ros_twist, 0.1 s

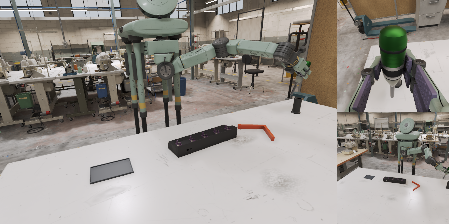R 701 581 243, -14 86 -49, 98 6 -18, 37. Base. Camera 1349 -461 429, -87 36 -34, 40 92 -6

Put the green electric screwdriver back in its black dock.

twist: {linear: {x: -0.068, y: 0.122, z: 0.014}, angular: {x: 0.65, y: -0.45, z: 0.48}}
gripper: {position: 0.020}
cmd_vel: {linear: {x: 0.000, y: 0.000}, angular: {z: 0.00}}
